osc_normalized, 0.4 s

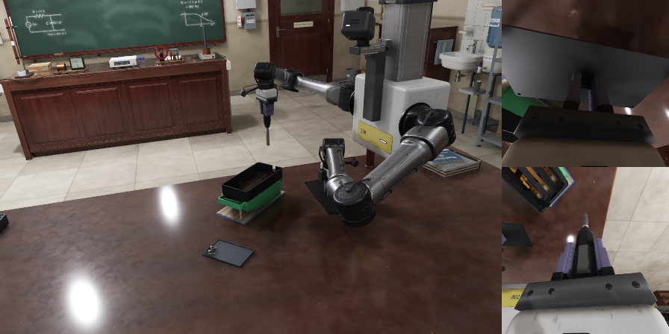R 369 -371 324, 0 -1 -100, 14 -99 1, 29. L 270 12 100, 0 -4 -100, 9 100 -4, 17. Base. Camera 920 1125 779, -27 -87 -41, -95 32 -6

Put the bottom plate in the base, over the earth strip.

[0.000, 0.000, 0.000, 0.000, 0.000, 0.000, 0.99, -0.002, 0.001, 0.030, 0.000, 0.000, 0.000, 1.00, 0.000, 0.000, 0.000]
